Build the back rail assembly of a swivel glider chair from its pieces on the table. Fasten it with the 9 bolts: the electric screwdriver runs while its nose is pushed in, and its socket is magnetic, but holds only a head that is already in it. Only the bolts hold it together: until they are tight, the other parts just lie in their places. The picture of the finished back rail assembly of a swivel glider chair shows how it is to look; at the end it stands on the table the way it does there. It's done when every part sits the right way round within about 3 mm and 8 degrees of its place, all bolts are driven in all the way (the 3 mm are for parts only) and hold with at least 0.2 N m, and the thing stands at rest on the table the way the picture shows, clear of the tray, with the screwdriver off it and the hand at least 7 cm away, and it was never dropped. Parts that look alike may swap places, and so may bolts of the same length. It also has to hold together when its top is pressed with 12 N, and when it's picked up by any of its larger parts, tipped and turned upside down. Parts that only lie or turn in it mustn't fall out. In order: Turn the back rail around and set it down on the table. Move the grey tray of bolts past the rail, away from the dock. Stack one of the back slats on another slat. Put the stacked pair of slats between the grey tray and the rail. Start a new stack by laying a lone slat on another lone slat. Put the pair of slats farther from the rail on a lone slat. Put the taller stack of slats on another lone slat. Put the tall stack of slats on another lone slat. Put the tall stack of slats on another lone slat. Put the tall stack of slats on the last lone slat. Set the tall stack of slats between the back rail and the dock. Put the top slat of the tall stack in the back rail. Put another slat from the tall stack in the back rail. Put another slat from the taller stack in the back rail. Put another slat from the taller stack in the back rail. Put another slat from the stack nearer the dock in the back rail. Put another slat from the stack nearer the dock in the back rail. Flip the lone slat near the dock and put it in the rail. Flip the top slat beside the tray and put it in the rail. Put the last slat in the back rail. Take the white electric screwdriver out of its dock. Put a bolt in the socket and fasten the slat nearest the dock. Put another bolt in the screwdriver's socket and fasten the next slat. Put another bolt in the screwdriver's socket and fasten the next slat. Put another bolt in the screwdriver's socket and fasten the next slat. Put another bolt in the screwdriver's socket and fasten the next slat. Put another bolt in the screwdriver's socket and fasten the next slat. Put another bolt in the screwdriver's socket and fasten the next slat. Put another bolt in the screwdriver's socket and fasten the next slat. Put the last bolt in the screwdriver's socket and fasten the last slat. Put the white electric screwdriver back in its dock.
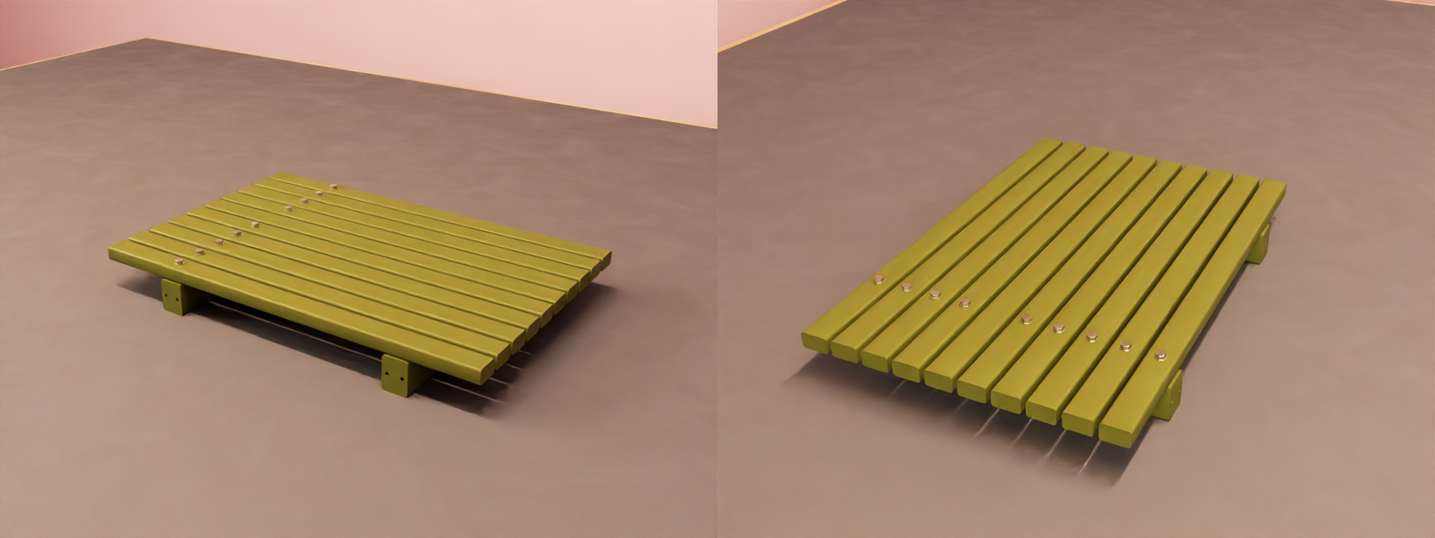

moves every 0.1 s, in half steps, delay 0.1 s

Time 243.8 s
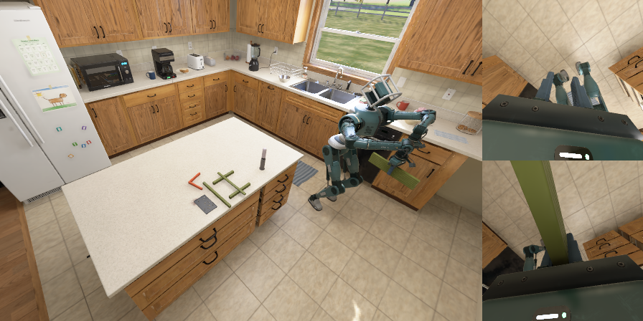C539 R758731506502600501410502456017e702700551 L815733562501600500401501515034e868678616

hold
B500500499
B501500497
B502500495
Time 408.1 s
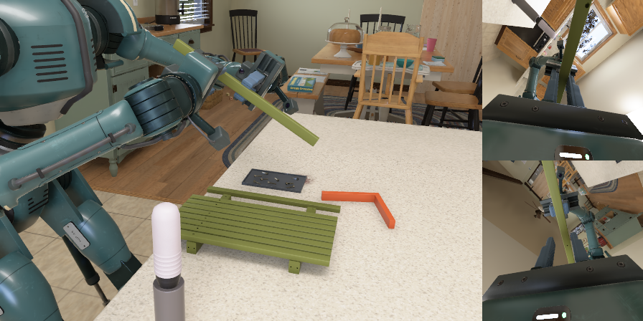C521 R494534440530498595452586517032e415555351 L504538444468501405547413484016e484553560

R505500527
R505500513500500502500
R503500505
R501500504
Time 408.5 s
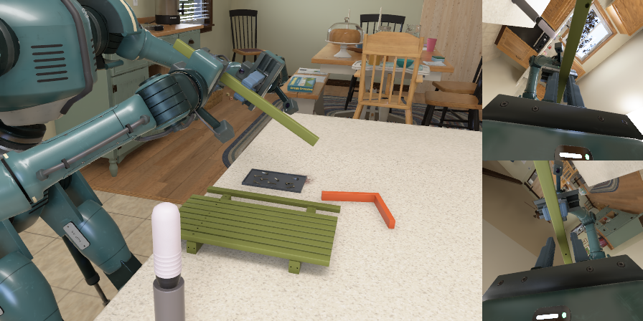C521 R495534447530498595452586517032e420556354 L504538444468501405547413484016e484553560

hold
hold
R500500500500500500468
hold
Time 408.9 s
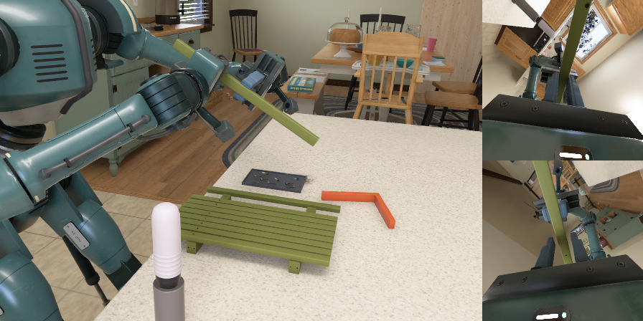C521 R495534448531498595452586517032e420556354 L504538444468501405547413484016e484553560

hold
hold
hold
hold
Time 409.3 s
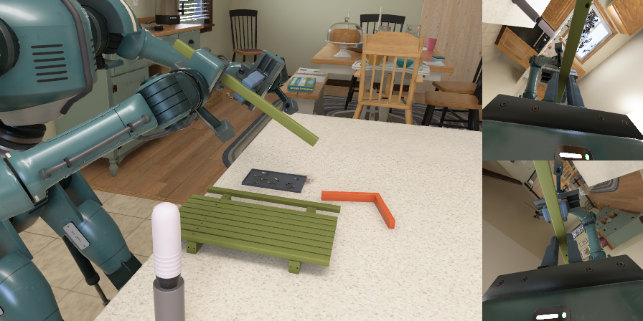C521 R495534448531498595452586517017e420556354 L504538444468501405547413483016e484553560

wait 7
L500498500500500500515
hold
hold
hold
hold
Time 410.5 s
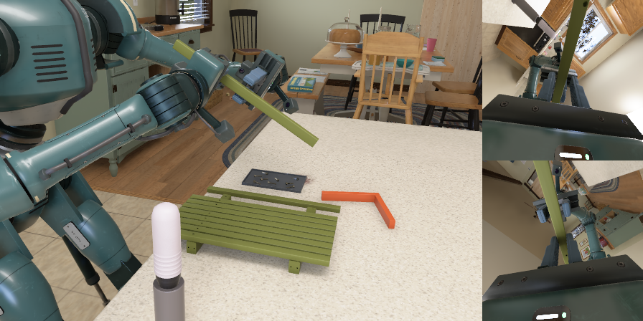C521 R495534448531498595452586517017e420556354 L504538444468501405547413484032e484552560

hold
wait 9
R500500498 L501500506
R498500492 L506500521e489512508
R497500484 L514502542
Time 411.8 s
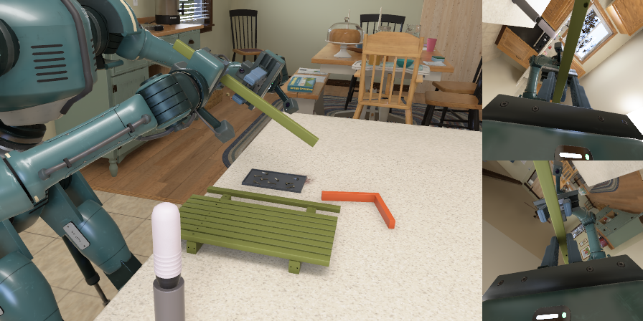C521 R495534448531498595452586517017e420556354 L504538445468501405547413483031e484552560

R493500477 L521504565502500498500e475514527
R493502475496500499500 L526508578507500495500
R497512486487500498500 L523518573520500488500
R506524501475500499500 L516524562529502480504
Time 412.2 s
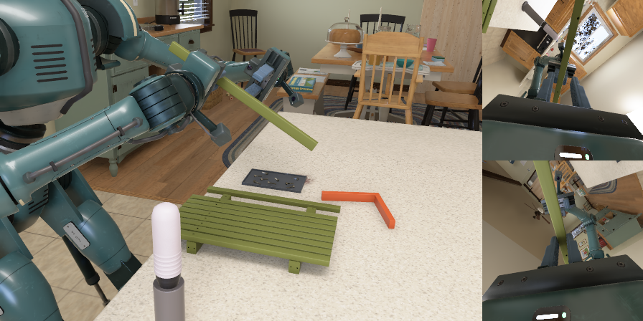C521 R494535443531501595452587515017e417555352 L509540460469506405544413480031e479554566

R514542520461498500500 L515532554535504473500
R522552530451496500500 L516536552541504469497
R524556530445494499500 L518536551543506471500
R522554530445494499500e565434520 L517536554543508471500
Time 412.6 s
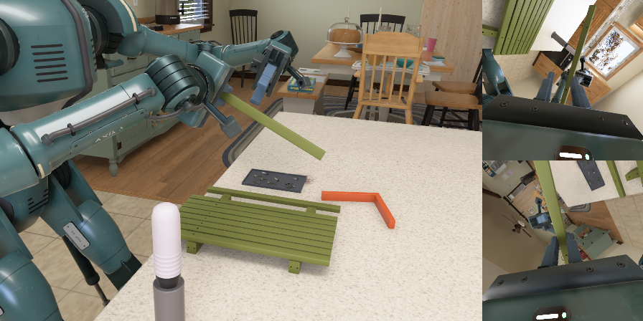C521 R497544447528530591453587486017e424547352 L513547472471539412525415454032e478545573

R522554530445492501500 L517536556543508471500
R522552528445490503500 L515536556544508473500
R524552528445490503500 L515534556546510475500
R525552526447488502500 L515532556546512475500
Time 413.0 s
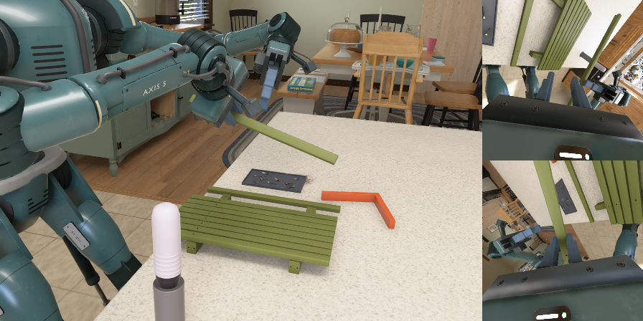C521 R503556454522565572455573448017e439534359 L516555485478571433505432427032e479538575

R521552524448486504500 L518532558544514475500
R519550525446484507500 L518532560544514477504
R520550527446482507500 L518532560547514479500
R522548526449482508500e552464608 L518530560547516479497
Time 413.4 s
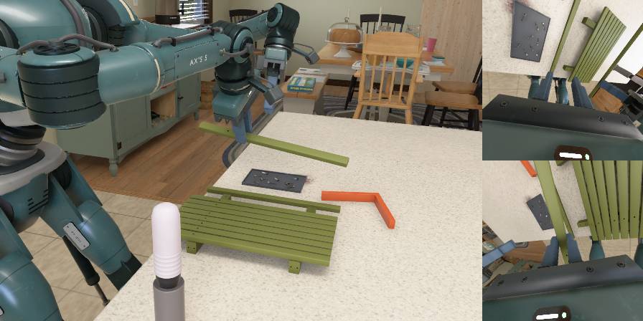C521 R508567459512590542460543419017e453524376 L520563498488592463486462409036e481534574

R521548524449484510500 L518528558545516481500
R517542523455486509500 L516524552540514484500
R512530518467488507500 L512516538531510490500
R506516511481492506500 L507510523519506494500
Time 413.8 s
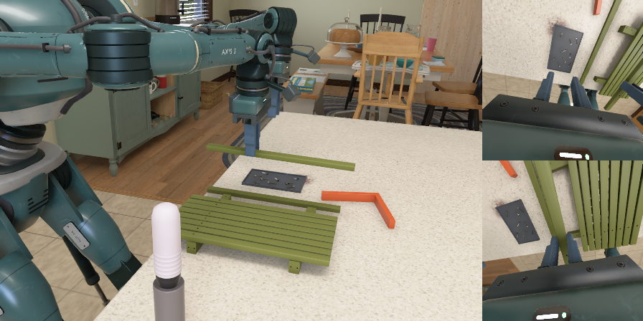C521 R512577465502600508469508405017e463519401 L524569510498600495472495404034e483532572

R503506504 L502504510
R500502502498498500500
hold
L500500500500500500500
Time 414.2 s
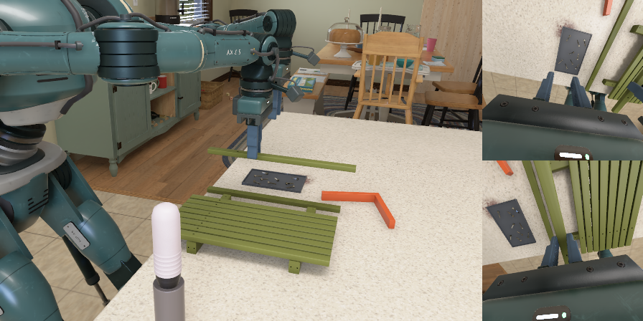C521 R512578466500600502472502404017e464519408 L524570512500600501471501404034e483531572

hold
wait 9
R495512495
R486530489500500502500
R474554483501502506500
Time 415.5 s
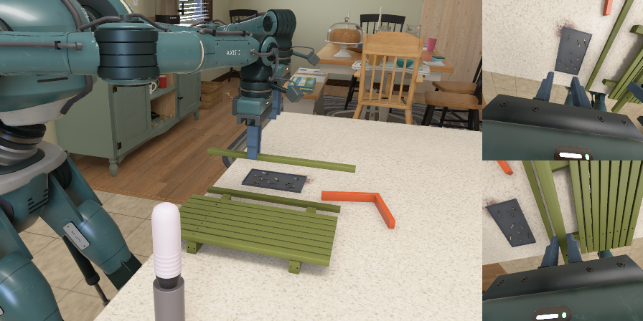C521 R512579465500600502472502404017e464520408 L524570512500600501471501404034e483531572

R467572478503502505500e495534466
R470574482503500505500 Le500494500
R481562487
R493542493
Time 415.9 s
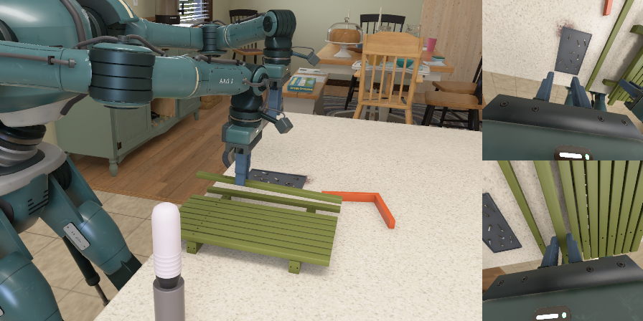C521 R506594461496600504471502404017e463526402 L524570512500600501471501404034e483531572

R497526496
R500512498
hold
R498504500
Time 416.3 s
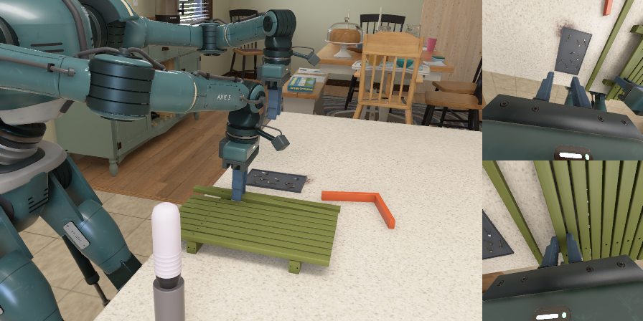C521 R505600460496600504471502404017e463530401 L524570512500600501471501404034e483531572

R498502502
R499502504501500504500
R499500506
R501500504501500504500
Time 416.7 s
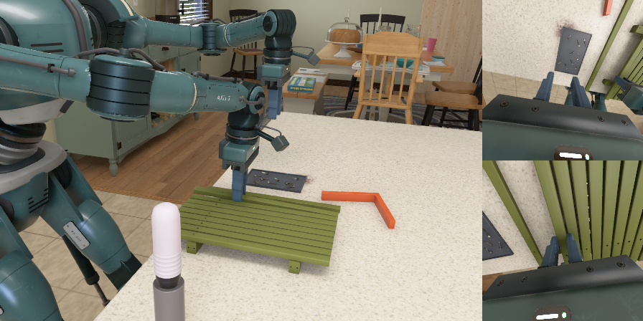C521 R505601460496600504471502404017e463530401 L524570512500600501471501404034e483531572

hold
R500500498
R497500495
R499500494
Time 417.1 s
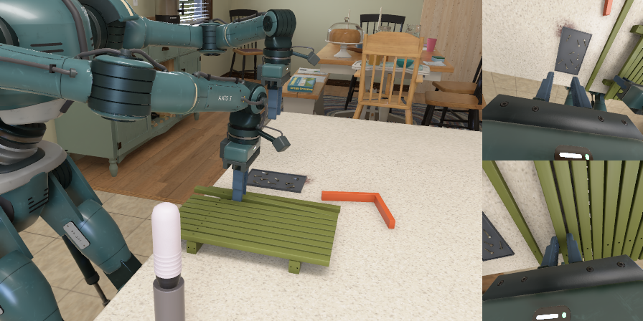C521 R505601461495600504470502405017e463530402 L524570512500600501471501404034e483531572

R499500496501500504500
R502500500
R503502504
R503502504
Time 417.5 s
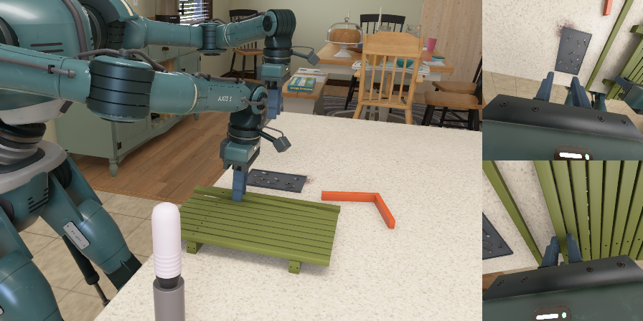C521 R505600460494600504471502404017e463530402 L524570512500600501471501404034e483531572

hold
R502500498
R501500494
hold
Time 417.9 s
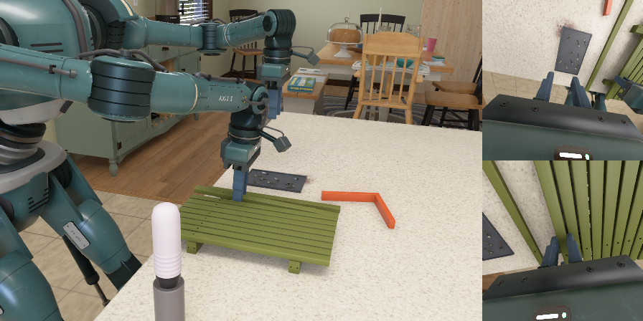C521 R505600460494600504471502404017e463530402 L524570512500600501471501404034e483531572

hold
R500502498
hold
R498500498
R498500500500502502515
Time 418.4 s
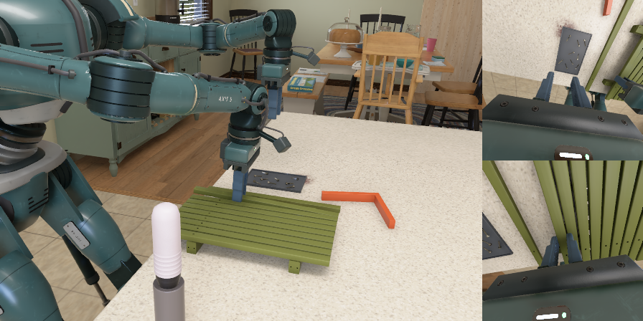C521 R505601460494600504472502404017e463530401 L524570512500600501471501404034e483531572

R500500500500502502504
hold
hold
R498500502500500500504
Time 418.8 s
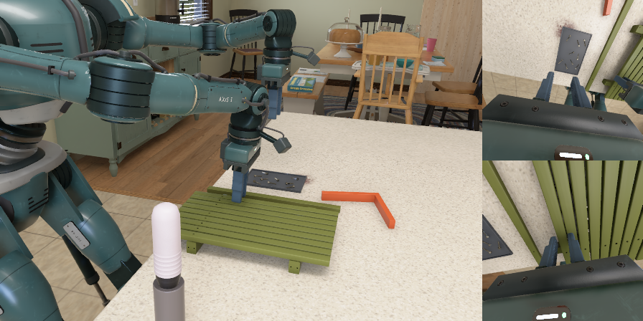C521 R505601460493600504471502404021e463531401 L524570512500600501471501404034e483531572

R500496500
R500490500500500500526
R508478498499500494500
R520464498495500485533
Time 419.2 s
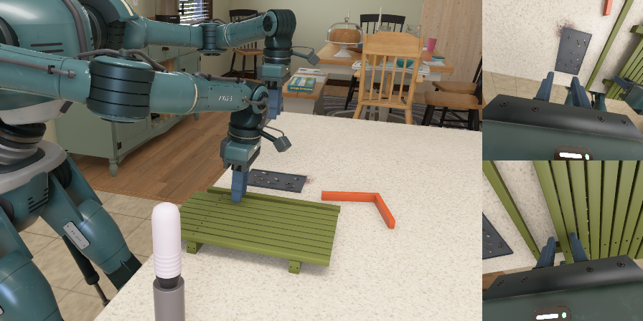C521 R505600460493600504471502404033e463530401 L524570512500600501471501404034e483531572

R532448498493500473500
R542438498489500465500
R540446496490500469500
R530462496493500477500
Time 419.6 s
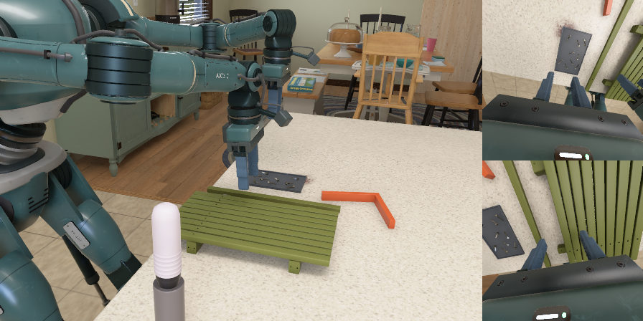C521 R510591459508600500471502404065e463522400 L524570512500600501471501404034e483531572

R516480497497500486500
R506494499499500494500
Re500492502
hold
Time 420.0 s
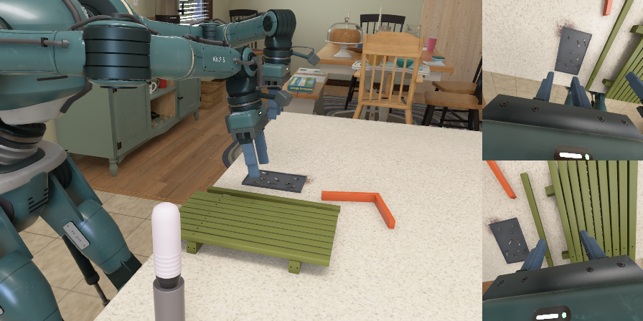C521 R516583459523597496471503404066e463518400 L524570512500600501471501404034e483531572

hold
hold
hold
hold
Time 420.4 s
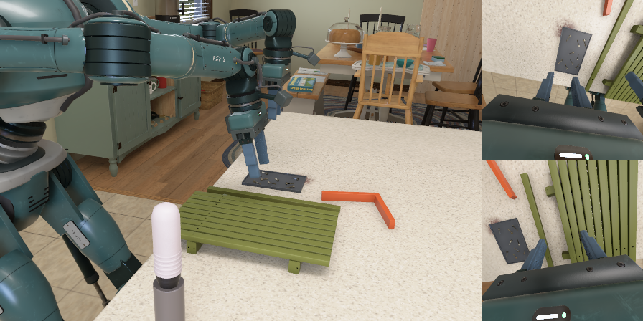C521 R516583459523597496472503404066e463518400 L524570512500600501471501404034e483530572

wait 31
R496496493500500500496 L496502493
R491488477500500502500 L492506479
R487478456501500504493 L484512458500500500504
R479468433501500506500 L473518436
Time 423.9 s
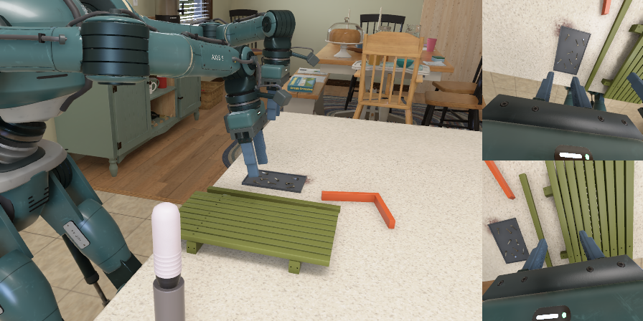C521 R515582457523597496472502404062e463517398 L523570510500600501471501404034e483531571

R472462418501500506497 L466520423
R466456411501500506500e461470418 L463520418
R466456411502500508496 L465522417
R468460412502500508500 L467520417e527512440
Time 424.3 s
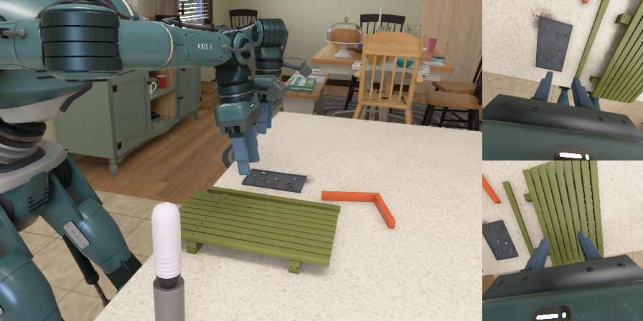C521 R509574440519598497471502404056e456512381 L516575494500600501471501404038e489534562

R470462412502500508497 L472516428500500500503
R468462411502500508500 L478510449
R464460413501500506497e443482438 L486506472500500500496
R463460414501500506500
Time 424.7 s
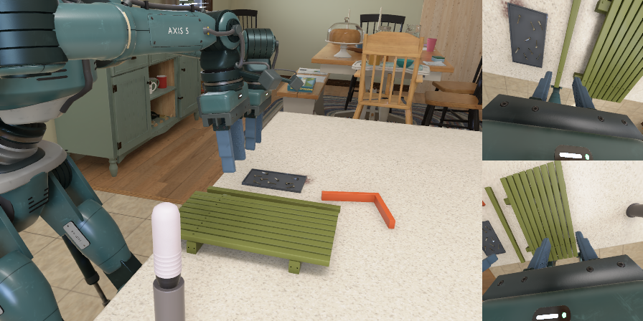C521 R502565420514599498472502404049e445509366 L510578479500600502471502404041e494537550

R463462414502500508497
R466462411502500508500
R466460413502500508496
R467460417502500508500e445488468
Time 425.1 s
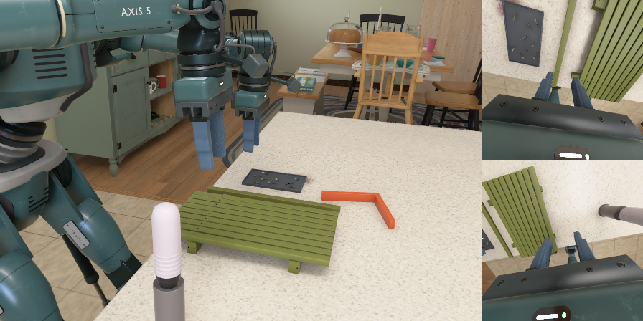C521 R494556400510600500472503404043e431506353 L510578478500600502471502404036e494537549

R467460417501500506497
R468462419501500506500
R469462416502500508500
R471460416502500508500
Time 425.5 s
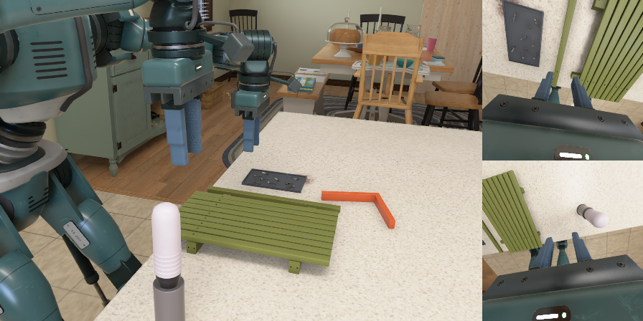C521 R487548382505600501472503404036e419505347 L510578478500600502471502404036e494537549

R473464426
R479476447499502504500
R490486469499502504503e487490498
R498494488
